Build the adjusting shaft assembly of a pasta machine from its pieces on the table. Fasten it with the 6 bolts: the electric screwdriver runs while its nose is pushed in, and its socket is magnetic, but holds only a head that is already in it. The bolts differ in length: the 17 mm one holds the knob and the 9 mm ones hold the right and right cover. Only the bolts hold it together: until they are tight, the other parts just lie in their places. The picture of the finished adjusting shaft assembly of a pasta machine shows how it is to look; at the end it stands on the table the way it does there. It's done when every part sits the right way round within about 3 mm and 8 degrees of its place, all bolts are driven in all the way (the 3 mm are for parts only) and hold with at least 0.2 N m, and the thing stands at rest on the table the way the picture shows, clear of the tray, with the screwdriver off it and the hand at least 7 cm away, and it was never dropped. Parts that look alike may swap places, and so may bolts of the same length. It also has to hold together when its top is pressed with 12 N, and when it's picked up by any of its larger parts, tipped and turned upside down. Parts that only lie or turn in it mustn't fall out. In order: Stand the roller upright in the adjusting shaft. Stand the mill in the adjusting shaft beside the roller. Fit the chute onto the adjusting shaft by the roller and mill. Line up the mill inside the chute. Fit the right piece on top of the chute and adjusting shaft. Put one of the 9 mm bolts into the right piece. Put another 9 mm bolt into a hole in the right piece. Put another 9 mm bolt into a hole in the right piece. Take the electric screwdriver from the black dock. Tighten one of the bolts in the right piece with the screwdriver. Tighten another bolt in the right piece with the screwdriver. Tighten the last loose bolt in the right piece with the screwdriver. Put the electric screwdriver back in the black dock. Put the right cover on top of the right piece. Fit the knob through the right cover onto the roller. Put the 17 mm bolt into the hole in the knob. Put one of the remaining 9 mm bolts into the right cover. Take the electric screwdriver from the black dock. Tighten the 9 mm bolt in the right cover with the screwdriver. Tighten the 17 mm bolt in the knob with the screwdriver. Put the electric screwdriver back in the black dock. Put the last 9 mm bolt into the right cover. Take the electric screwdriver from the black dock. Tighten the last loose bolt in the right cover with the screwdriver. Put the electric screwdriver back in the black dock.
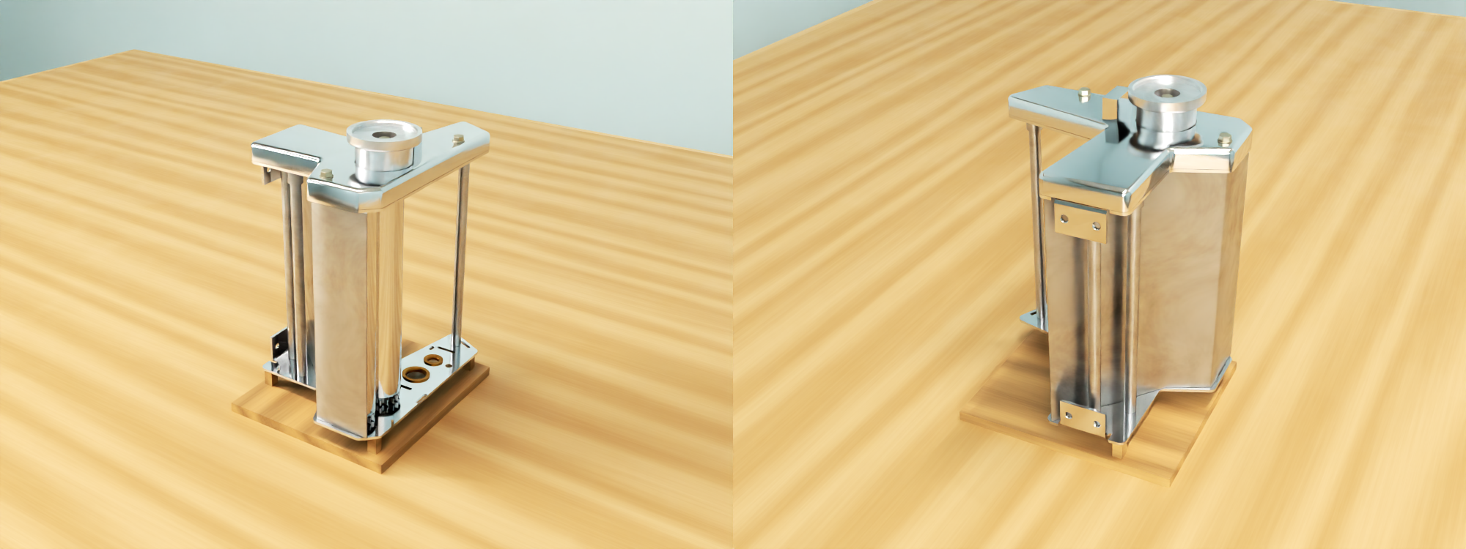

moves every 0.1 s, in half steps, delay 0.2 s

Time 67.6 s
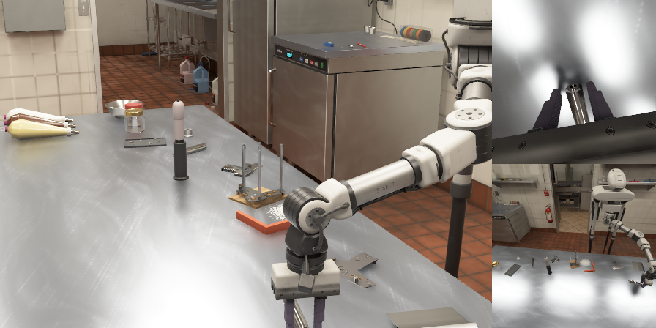C517 R524661508500600500401500484039e603581547

R500500500500500500497
hold
R500500500500500500497
hold
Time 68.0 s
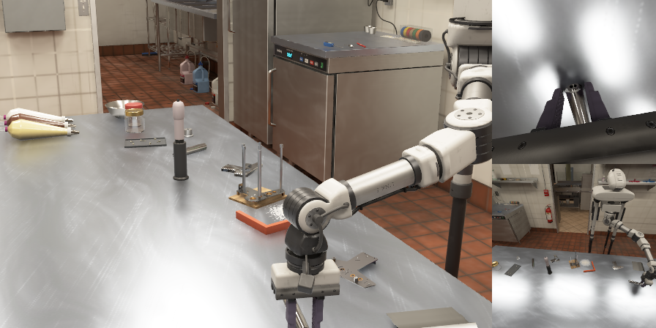C517 R524661508500600500401500484033e603581547

R500500500500500500497
hold
R500500500500500500497
hold
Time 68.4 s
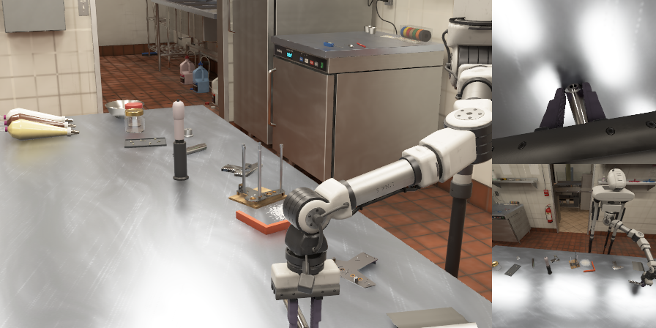C517 R524661508500600500401500484027e603581547

R500500500500500500497
hold
hold
R500500500500500500496
R500500500500500500508
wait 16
R500488502
R498468504
R496450514
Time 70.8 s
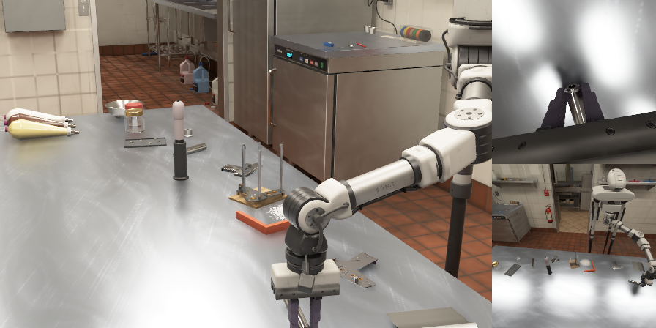C517 R524661508500600500401500484024e603581547

R497438524
R495436532
R493438538
R493448544
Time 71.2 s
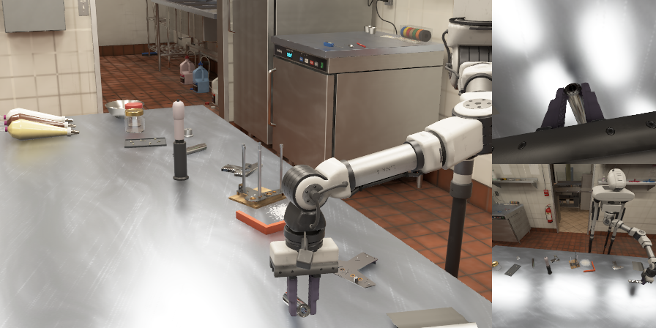C517 R523650511500600500401500484024e605576545

R492452550
R490460556e508488498
R492470560
R490480564
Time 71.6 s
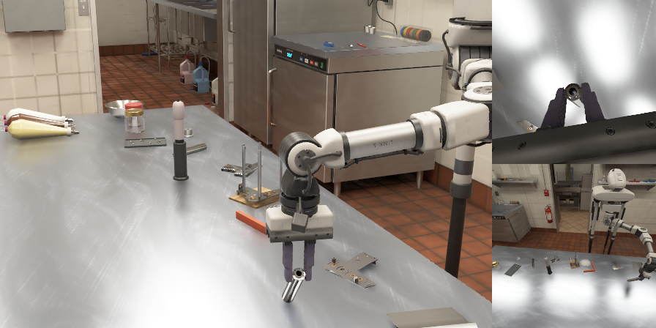C517 R522639521500600500401500484024e609570544

R488488566
R490494560
R494500548
R497502528
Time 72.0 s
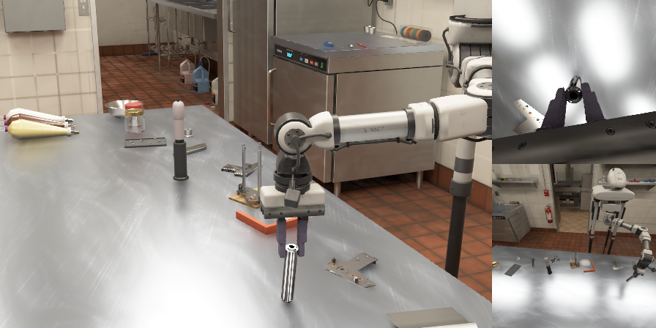C517 R519634535500600500401500484024e609568543

hold
R500502502
hold
hold
hold
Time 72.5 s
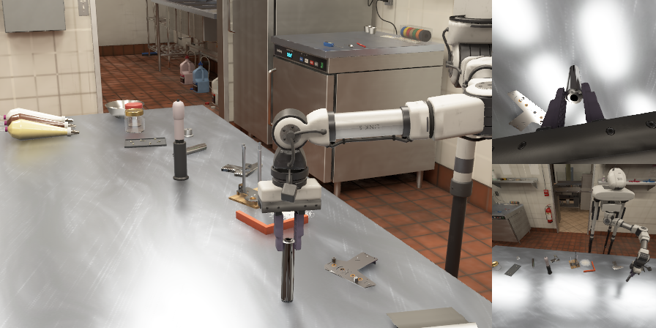C517 R519634540500600500401500484024e609568543

hold
R500502500500500500490
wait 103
R500500500
R500486500
R502468502500496498500
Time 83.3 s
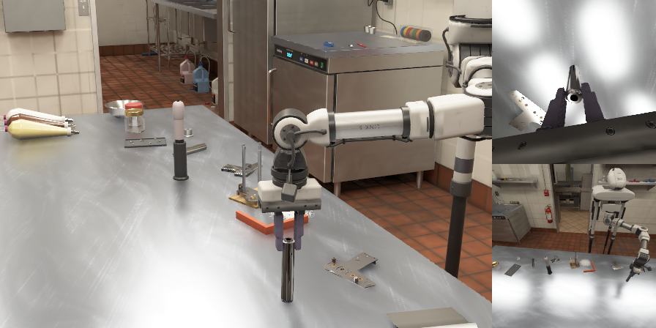C517 R519634540500600500401500484024e609568543

R508452512500478500500
R517448525500458500500
R521450531500442500500
R523456535500436500500
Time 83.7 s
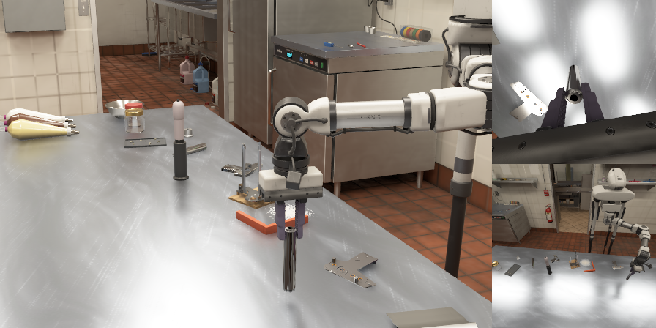C517 R520628542500600500404500473024e610565543

R523460533500434500500
R519464531500434500500
R517466525500434498500
R517466525500434498500
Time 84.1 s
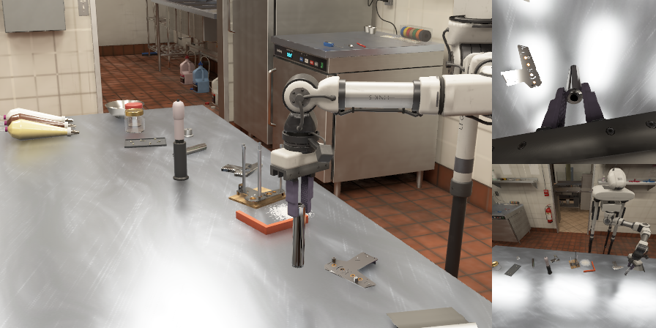C517 R525619549500600500427500432024e615560542

R517466525500434500500
R515466526500434500500e512488500
R515470526500434500500
R515472526500434500500
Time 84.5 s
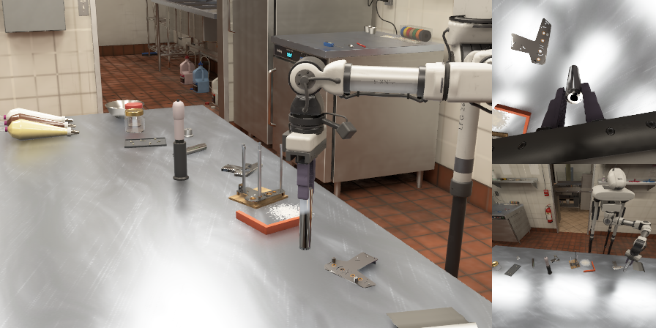C517 R528612555501600500467500405024e617555542

R517470523500434500500
R519472525502434500500
R519470523500434500500
R517470523500434498500
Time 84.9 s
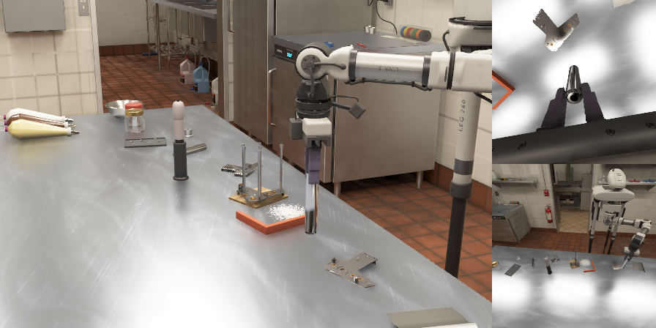C517 R532606560500600501516500401024e620552542

R517470523500434498500
R519470525500434500500
R519466525500434500500e512476502
R517464527500434500500
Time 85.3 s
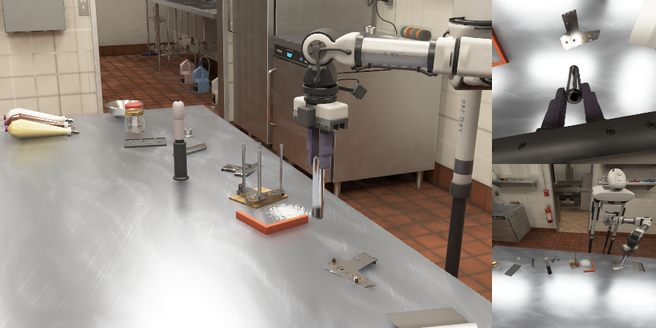C517 R536600566501600501561500421024e622547542

R517466531500434500500
R521466533500436500500
R523460531500440500500
R523460529500444498500
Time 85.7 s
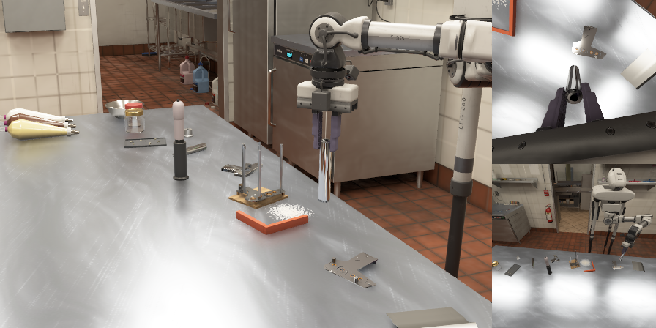C517 R539593572500600501591500459024e625540543

R517466525502456498500
R511474520502470500500
R506486512500484500500
hold
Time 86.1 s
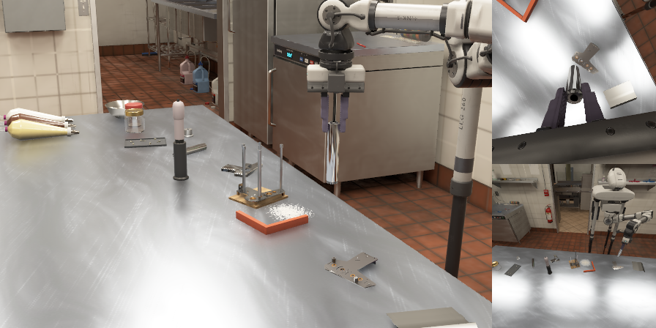C517 R544586578500600502600500495024e628532545

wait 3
R500496500
hold
hold
B500498500
B500495500
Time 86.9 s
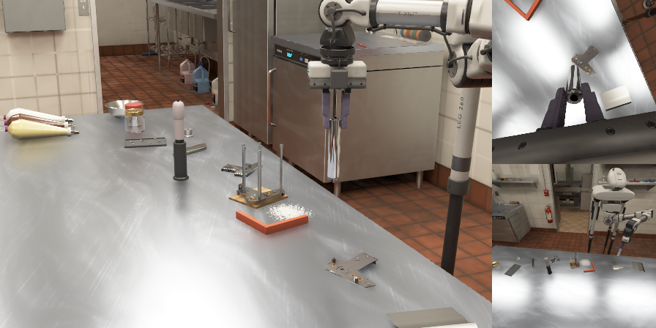C517 R544585579500600501600500499024e629531546

B500490500
B500486500
B500482500
B500478500
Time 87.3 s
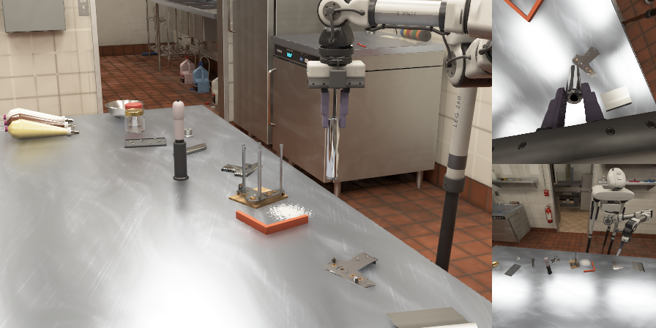C517 R543585581500600502600500499024e628531548

B500475500
B500471500
B500468500
B500465500
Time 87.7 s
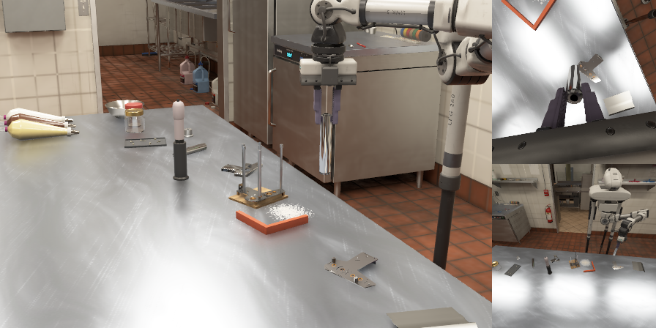C517 R540585591500600501600500499024e624531560

B500463500
B500461500
B500459500
B500458500
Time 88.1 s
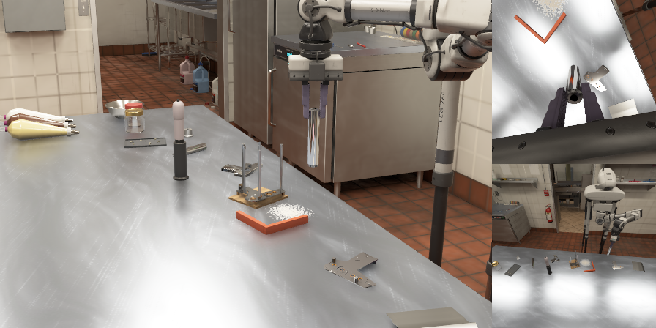C517 R535585603500600501600500499024e619531570

B500457500
B500456501
B500455501
B499455500
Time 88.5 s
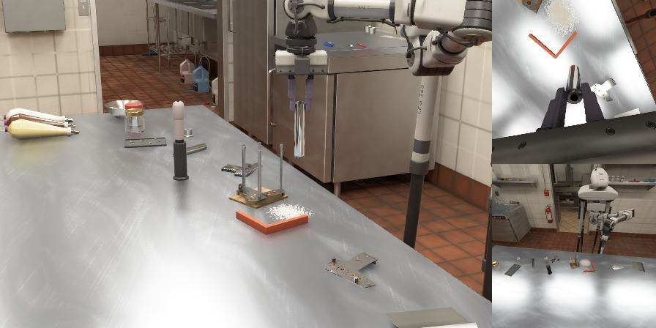C517 R529585620500600501600500499024e613531587

B499456500
B500458500
B500459500
B500460500
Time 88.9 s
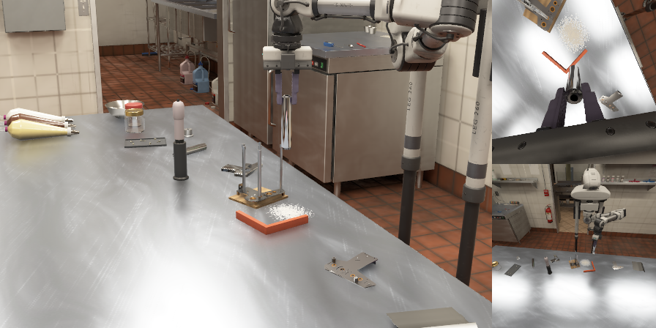C517 R522585638500600501600500500024e607531605

B500462500
B500465500
B500468500
B500471500
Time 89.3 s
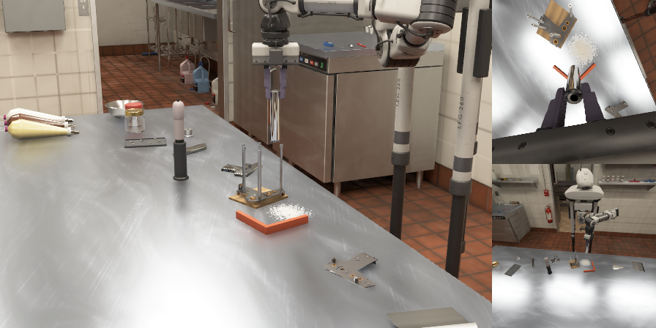C517 R516585654500600501600500500024e601530622

B500474500
B500478500
B500482500
B500485500
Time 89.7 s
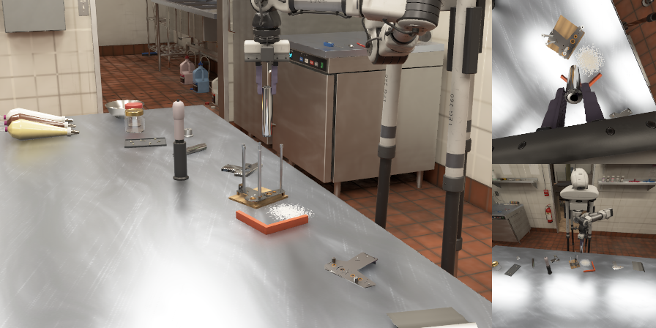C517 R512585666500600501600500500024e596530634

B500489500
B500494500
hold
hold
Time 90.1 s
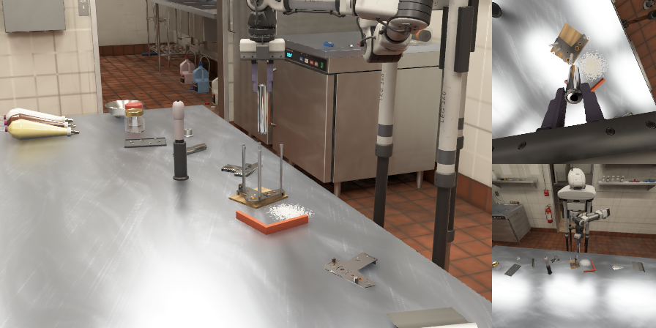C517 R509585673500600501600500500024e594530640

hold
hold
hold
hold
